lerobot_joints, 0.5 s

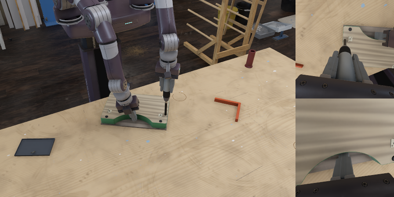R joints -10 69 33 63 55 22 -14, 455 -55 35, -1 31 -95, 48 84 26, 0. L joints -14 58 7 80 -1 37 153, 518 79 200, -3 2 -100, -67 -74 1, 32. Torso joints 845. Base. Camera 1332 -429 899, -70 36 -62, 46 89 -1
{"right_j1.pos": -9.6, "right_j2.pos": 68.6, "right_j3.pos": 33.0, "right_j4.pos": 63.1, "right_j5.pos": 55.3, "right_j6.pos": 21.6, "right_j7.pos": -14.5, "right_grip.pos": 0, "left_j1.pos": -13.7, "left_j2.pos": 58.4, "left_j3.pos": 6.8, "left_j4.pos": 79.8, "left_j5.pos": -1.3, "left_j6.pos": 37.0, "left_j7.pos": 152.7, "left_grip.pos": 34, "t1.pos": 845.1, "forward.pos": 0.0, "left.pos": 0.0, "turn_left.pos": 0.0}

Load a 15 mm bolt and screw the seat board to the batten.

{"right_j1.pos": -10.0, "right_j2.pos": 69.6, "right_j3.pos": 33.2, "right_j4.pos": 62.5, "right_j5.pos": 55.7, "right_j6.pos": 21.6, "right_j7.pos": -14.6, "right_grip.pos": 0, "left_j1.pos": -13.7, "left_j2.pos": 57.9, "left_j3.pos": 7.1, "left_j4.pos": 80.5, "left_j5.pos": -1.4, "left_j6.pos": 35.5, "left_j7.pos": 152.8, "left_grip.pos": 24, "t1.pos": 844.6, "forward.pos": -0.1, "left.pos": 0.0, "turn_left.pos": 0.0}
